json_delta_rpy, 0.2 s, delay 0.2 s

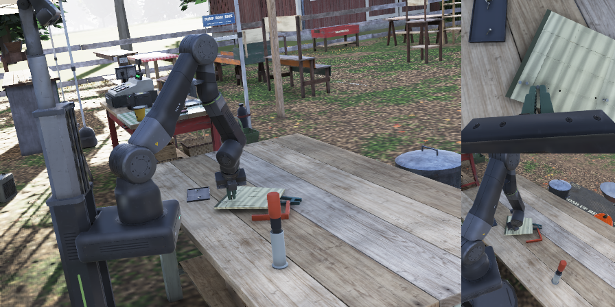R 348 295 54, -6 47 -88, 99 12 0, 6. Base. Camera 412 -1543 740, -3 96 -27, 99 -1 -11

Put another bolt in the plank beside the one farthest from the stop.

{"arm": {"position": {"x": -0.1, "y": 0.4, "z": -5.5}, "grip": 0.05}}
